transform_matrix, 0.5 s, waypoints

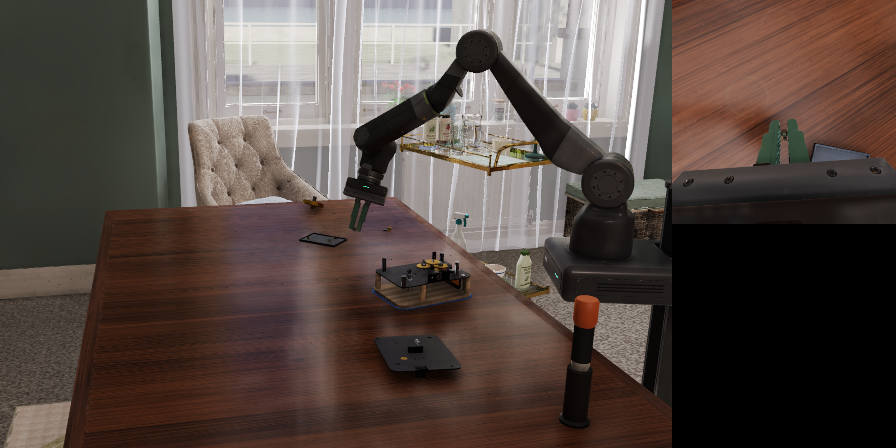R 664 -146 838, 25 31 -92, 97 -13 22, 8. Base. Camera 584 1818 1403, 6 -96 -27, -100 -7 1
matrix: 0.047 0.966 0.253 0.664 0.943 -0.126 0.307 -0.146 0.328 0.224 -0.918 0.838; gripper: 0.008
base: 0.000 0.000 0.000

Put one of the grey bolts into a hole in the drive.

matrix: 0.170 0.862 0.478 0.539 0.620 -0.471 0.628 -0.013 0.766 0.189 -0.614 0.862; gripper: 0.000
